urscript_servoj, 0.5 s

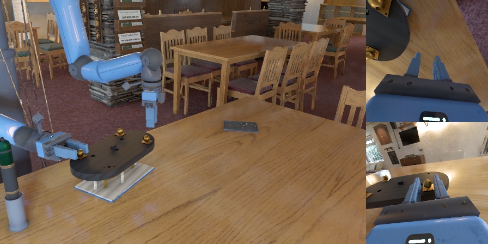R joints -42 -8 75 -135 -35 -41, 488 35 119, 95 31 6, 31 -95 0, 34. L joints 19 6 104 0 -109 21, 444 340 118, 1 -1 -100, -64 77 -1, 34. Torso joints 724. Base. Camera 1305 -345 573, -66 65 -38, 69 72 3
servoj([-0.7407, -0.1314, 1.3018, -2.3522, -0.6159, -0.7132]) # right
rq_move(163) # right
servoj([0.3298, 0.0961, 1.8124, -0.0008, -1.9073, 0.3701]) # left
rq_move(163) # left
set_torso([0.724])
set_base([0.000, 0.000, 0.0000])

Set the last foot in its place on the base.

servoj([-0.7886, -0.1902, 1.3816, -2.2082, -0.6500, -0.8021]) # right
set_base([0.000, 0.000, -0.0002])
